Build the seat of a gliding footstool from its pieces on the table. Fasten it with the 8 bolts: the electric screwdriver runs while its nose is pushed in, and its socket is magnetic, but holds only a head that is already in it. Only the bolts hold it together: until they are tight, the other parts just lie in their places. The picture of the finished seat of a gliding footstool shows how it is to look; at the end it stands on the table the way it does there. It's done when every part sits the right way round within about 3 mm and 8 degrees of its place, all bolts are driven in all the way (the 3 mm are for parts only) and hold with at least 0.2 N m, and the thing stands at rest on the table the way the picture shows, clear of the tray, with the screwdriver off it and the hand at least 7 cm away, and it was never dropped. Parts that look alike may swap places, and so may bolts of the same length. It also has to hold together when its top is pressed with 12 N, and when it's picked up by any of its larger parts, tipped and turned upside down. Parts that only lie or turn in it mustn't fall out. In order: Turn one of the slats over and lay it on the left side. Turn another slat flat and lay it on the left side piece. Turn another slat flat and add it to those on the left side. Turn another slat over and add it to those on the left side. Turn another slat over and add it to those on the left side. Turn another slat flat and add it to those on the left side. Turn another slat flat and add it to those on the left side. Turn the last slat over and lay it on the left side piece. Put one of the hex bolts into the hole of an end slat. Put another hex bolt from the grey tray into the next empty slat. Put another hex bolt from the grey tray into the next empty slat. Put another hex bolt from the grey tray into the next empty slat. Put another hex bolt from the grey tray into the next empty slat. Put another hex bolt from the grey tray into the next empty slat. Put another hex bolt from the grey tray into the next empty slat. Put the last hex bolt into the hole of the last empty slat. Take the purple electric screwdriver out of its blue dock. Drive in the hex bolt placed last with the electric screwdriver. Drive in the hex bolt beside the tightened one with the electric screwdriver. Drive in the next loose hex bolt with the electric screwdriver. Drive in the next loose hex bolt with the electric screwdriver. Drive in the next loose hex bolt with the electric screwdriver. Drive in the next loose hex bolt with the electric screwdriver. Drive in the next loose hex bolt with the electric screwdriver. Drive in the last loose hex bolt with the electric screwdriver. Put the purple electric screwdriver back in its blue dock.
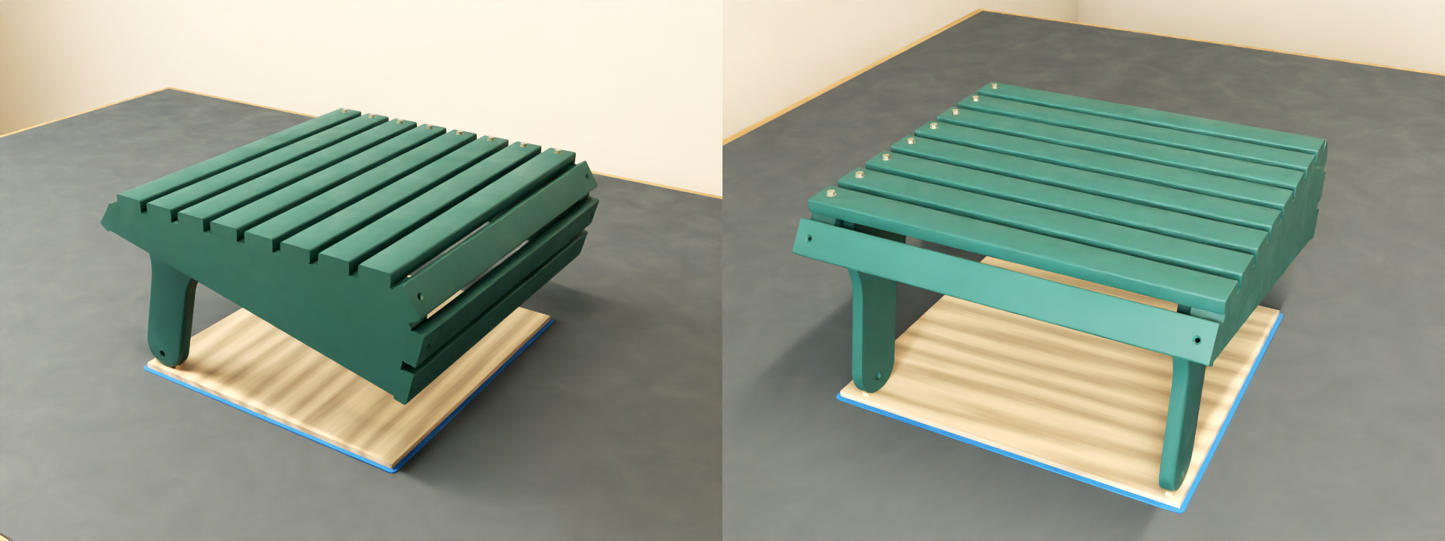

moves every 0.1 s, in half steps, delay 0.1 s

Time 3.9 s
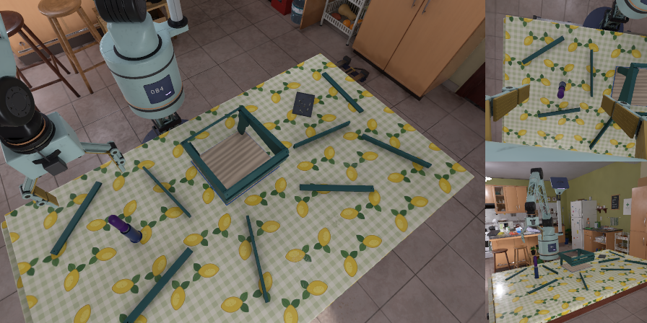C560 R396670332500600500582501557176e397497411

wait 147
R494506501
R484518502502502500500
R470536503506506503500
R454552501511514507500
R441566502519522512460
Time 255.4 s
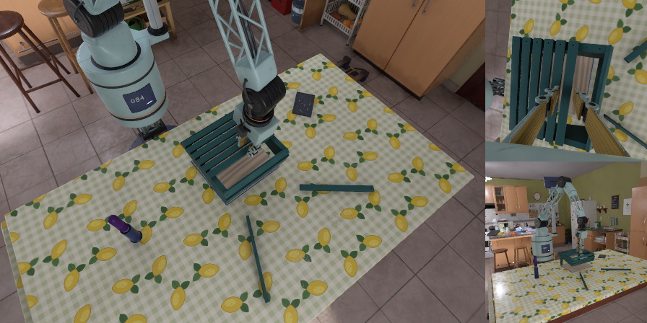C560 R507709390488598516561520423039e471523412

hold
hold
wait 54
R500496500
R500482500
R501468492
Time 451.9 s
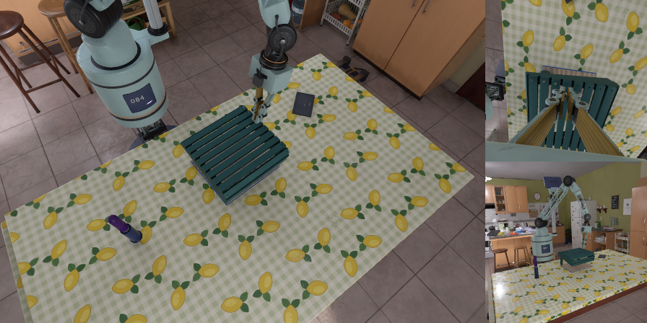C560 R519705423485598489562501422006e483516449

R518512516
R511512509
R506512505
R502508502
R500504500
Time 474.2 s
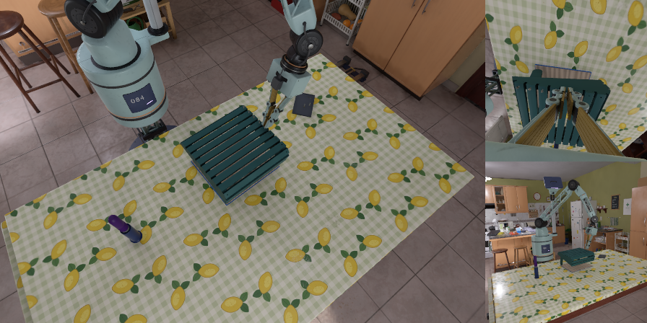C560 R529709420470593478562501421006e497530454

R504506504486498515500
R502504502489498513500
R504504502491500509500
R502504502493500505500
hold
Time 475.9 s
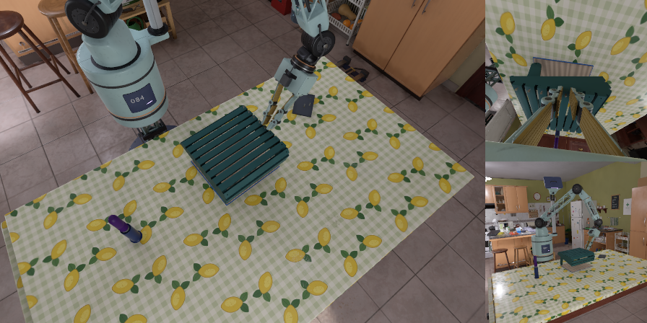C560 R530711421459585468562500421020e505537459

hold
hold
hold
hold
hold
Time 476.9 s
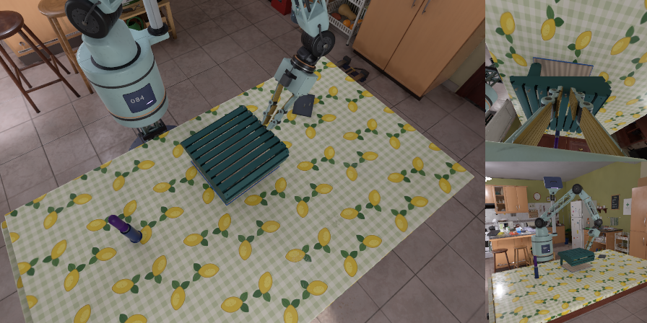C560 R530711421459585468562500421020e505537459

hold
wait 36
R502496502
R505488507502500500500
R516486518504500502500
R532502536514498505500
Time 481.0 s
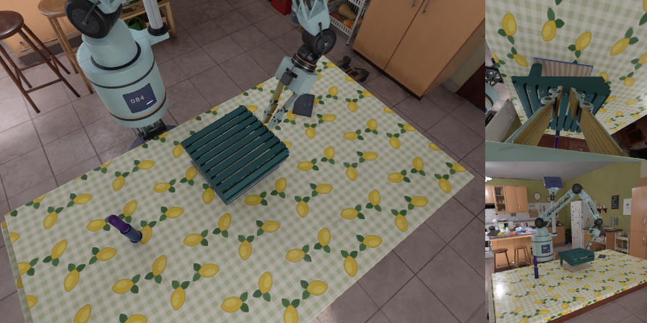C560 R530709422459585469562501421020e504537459

R549520551527498511500
R555532554543496513500
R557536554555494512500
R555540552566494505500
R557542552571494497500
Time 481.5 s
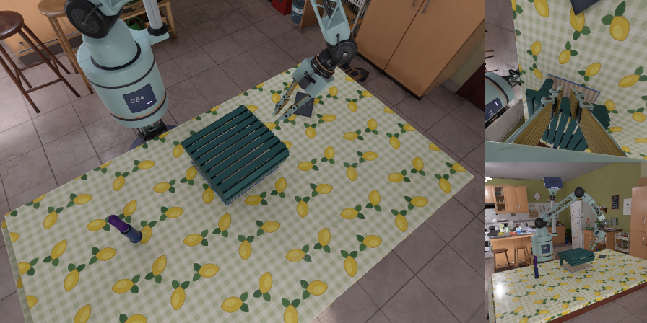C560 R545716437450587500564537433020e513552453

R555544552572496487500
R554544558571498477500
R552544558566500467500
R550544560562504460500
R548544559555506453500
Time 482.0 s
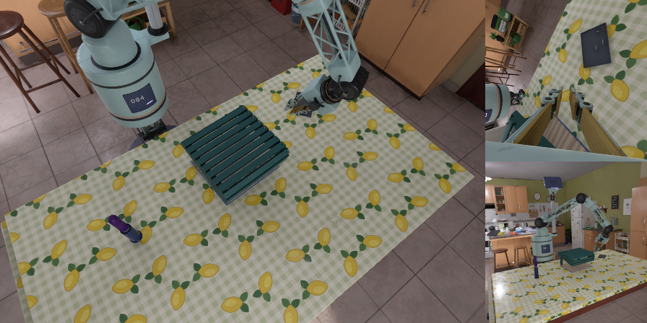C560 R559727453465580548577554466020e518569436

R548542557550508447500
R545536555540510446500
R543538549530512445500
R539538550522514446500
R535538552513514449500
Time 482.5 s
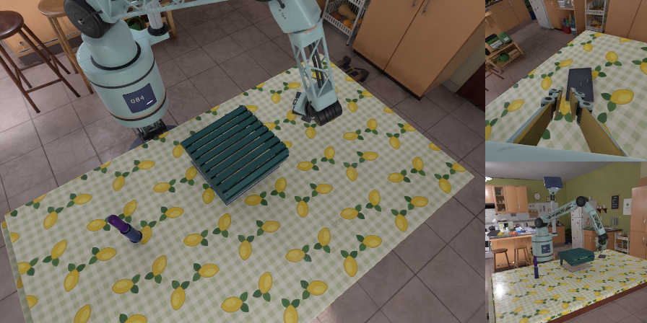C560 R571738469502568573594524475020e518577427

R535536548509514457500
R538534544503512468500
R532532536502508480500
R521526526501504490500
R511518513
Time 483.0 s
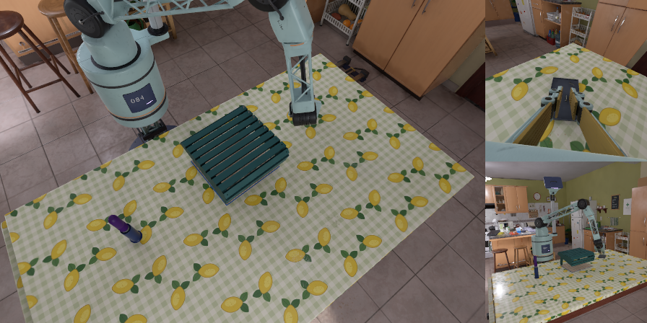C560 R580747480523562575595501470020e522584430

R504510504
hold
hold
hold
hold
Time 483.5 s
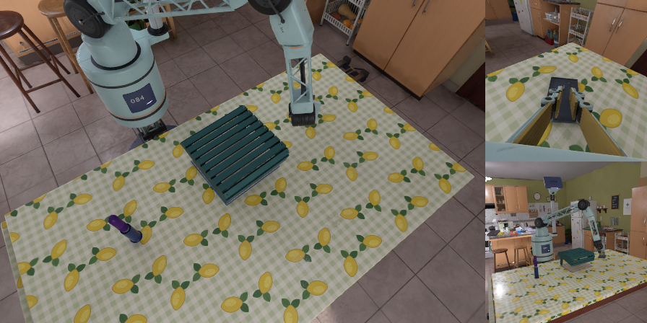C560 R581749480524562575595501469020e522585431

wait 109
R500494500
R500484500
R499478510500504500500
R503482530500512500500
R505494545500516500500
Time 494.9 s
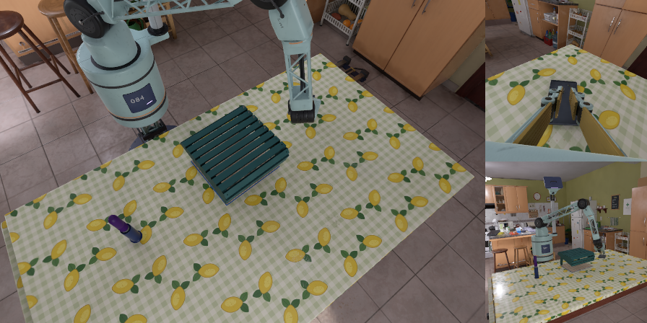C560 R581745483527562574594501465020e522581433

R505506545500516500500
R505514533500512500500
R502520520500508498500
R501518508
hold
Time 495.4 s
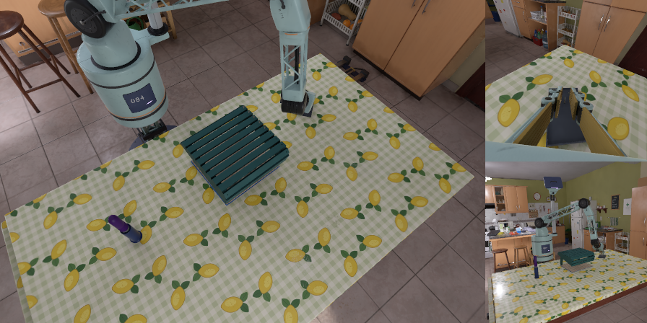C560 R582748491535562571590500456020e524582440

hold
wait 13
R500500500500500500492
R500506500500496500500
R500516498500492500500
R500520496500492502500
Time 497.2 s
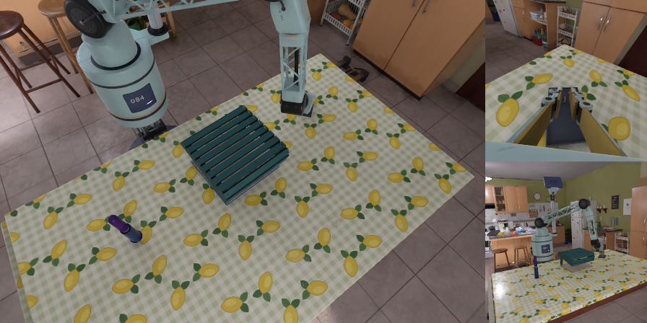C560 R582749491533562571591500458012e525584439

R498516498500492502500
R498510500
R498508500
R500506500
hold
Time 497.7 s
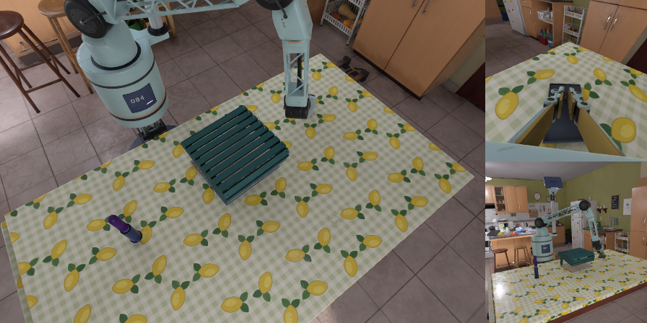C560 R582753490529562573593501462012e526587438

hold
hold
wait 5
R500500500500500500494
R500500500500500500494
R500502500500500500494
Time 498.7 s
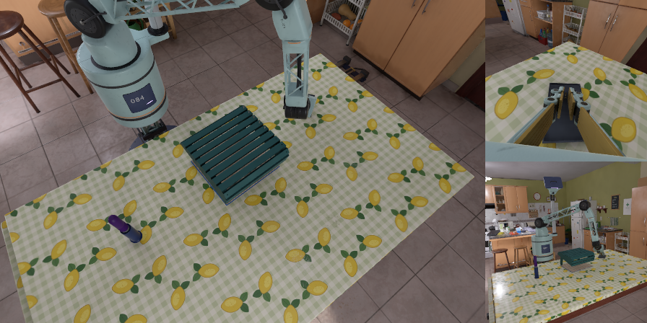C560 R582753490530562573592501462006e526587438

hold
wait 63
R500494500
R498478500
R496456498498500500500
R495434491496502502500
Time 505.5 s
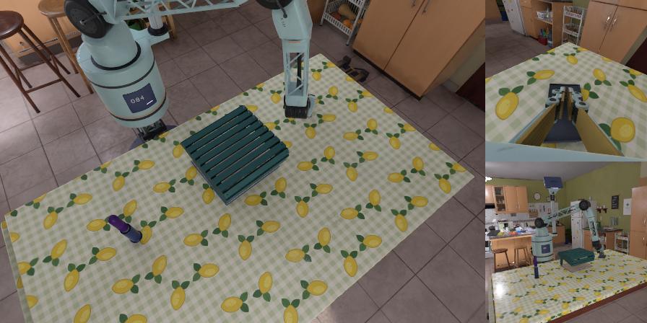C560 R581750490530562573592500462006e524582439

R491420487491504505500
R489408487485506508500
R489402487479508510500
R487402487477508512500
R482406478476510516500
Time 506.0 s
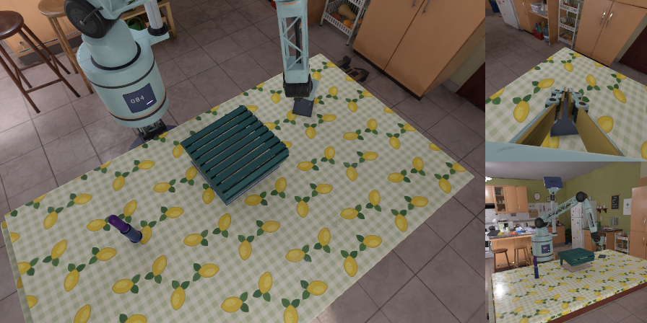C560 R579726487531572562589499455006e511551446

R474412465474512517500
R465422450474512517500
R457436435474512517500
R452456425474512519500
R450470420474512519500
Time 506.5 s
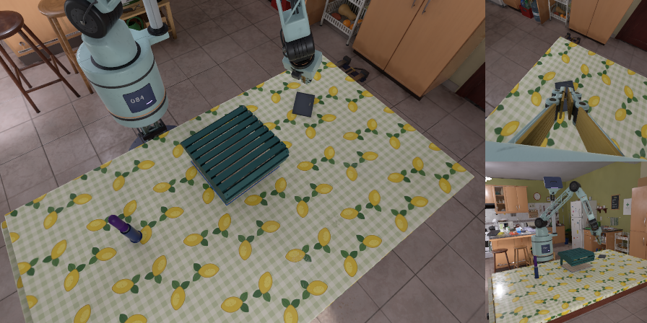C560 R569706473527587541583500445006e493525453

R452480423474512521500
R452490423474512521500
R454496425474510521500
R454502425476512522500
R454502425476512522500
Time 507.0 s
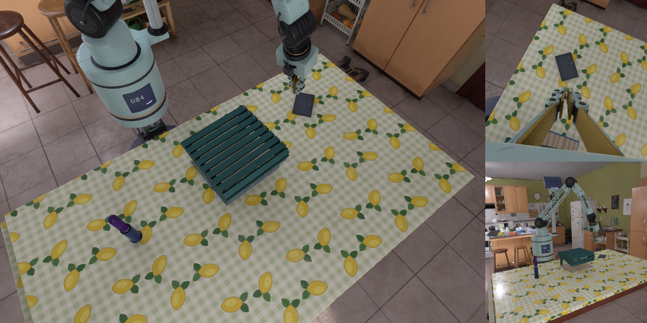C560 R556701453516597519576501435006e485518452

R450502422476512522500
R446502420475512524500
R442502416475514526500
R443502412473514527500
R445504412475512526500
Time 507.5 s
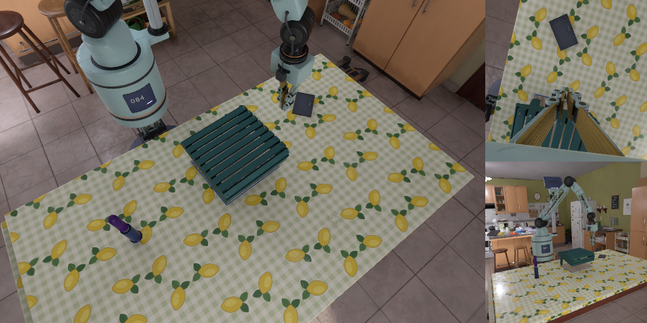C560 R542701431498600501568502426006e484517449

R448506416480510522500
R456506425484508516500
R466504440489504511500
R476508459
R483514474494500503500
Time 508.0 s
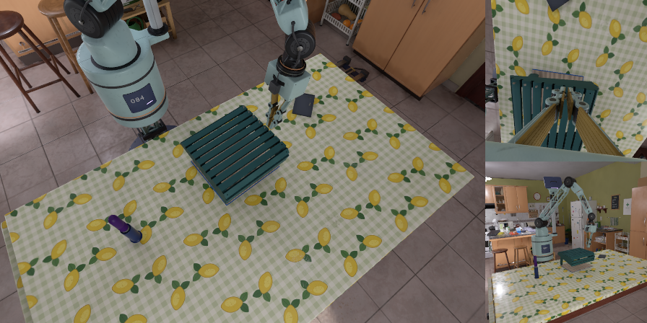C560 R530702412485598490562502422006e484520442

R491514487
R498506496
hold
hold
hold
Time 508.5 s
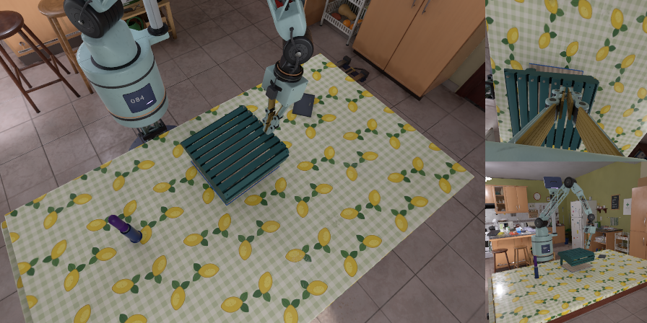C560 R528704409484598488562501422006e485521441

hold
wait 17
R502502502
R513504509
R521508514
R520510516
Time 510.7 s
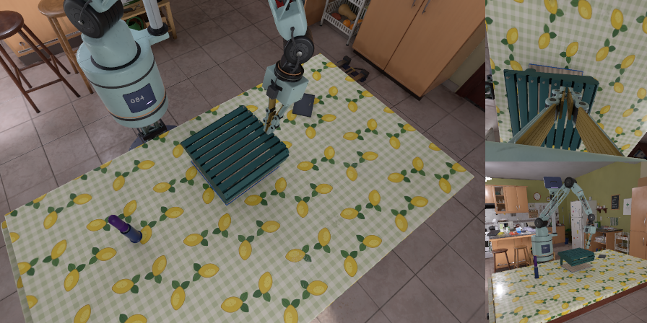C560 R530705410484598488562500422006e486522443

R515514512
R507514507
R504512504
hold
R500502500
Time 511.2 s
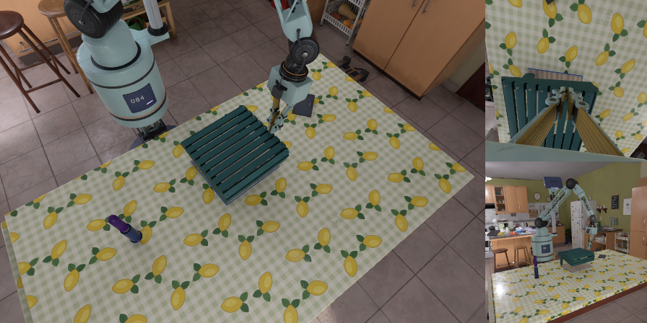C560 R533708413483598488562501422006e489524444

R498502498
hold
R496502498
R496504498
R500504500495500506500
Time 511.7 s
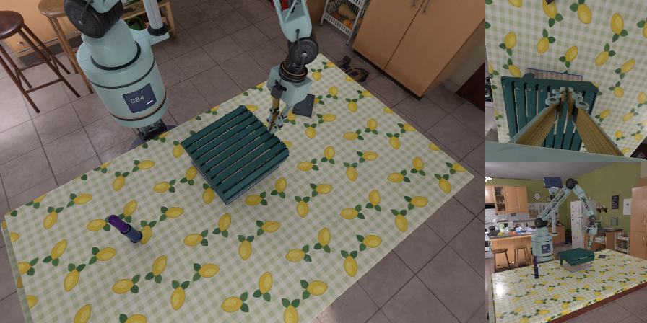C560 R533708412484598488562500422006e489524443

R502504502491500513500
R506504503486500519500
R506504503486500519500
R508504505484500518500
R506504503484500518500
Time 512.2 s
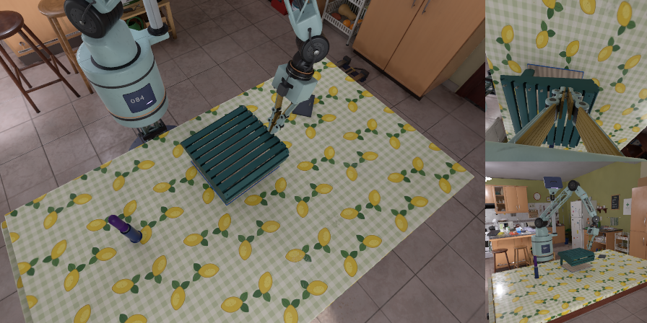C560 R534709413471593479562501421006e498532449

R506506505484500516500
R504506502486500515500
R504504502491500511500
R504502502493500507500
hold
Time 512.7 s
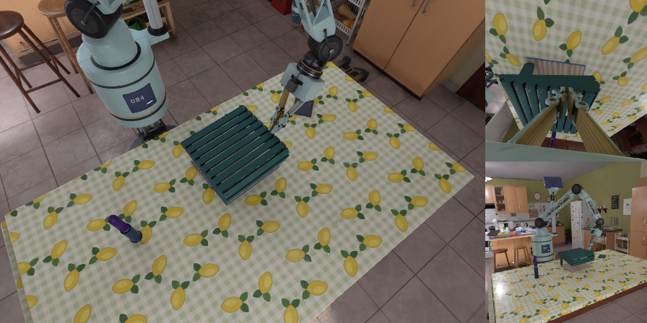C560 R535710414459586470561501421006e506540454

R502500500498498500500
R502500500
hold
hold
hold
R500502500
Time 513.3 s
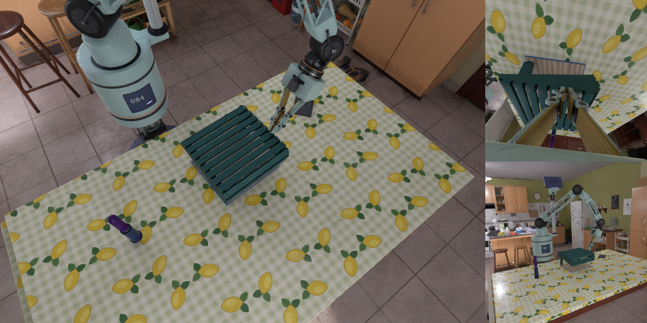C560 R535710414458585468562501421006e506540455

R500504500500500500514
hold
hold
R500500500
hold
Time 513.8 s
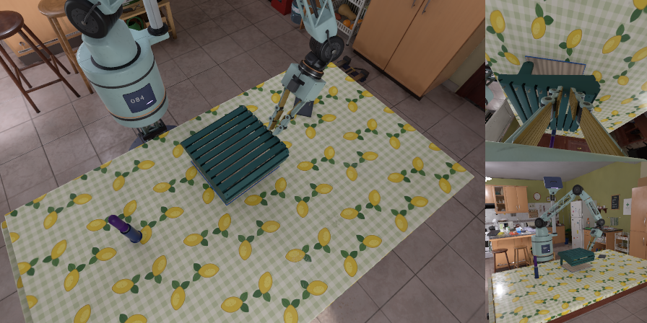C560 R535710414458585468562501421021e506541455

hold
hold
hold
hold
hold
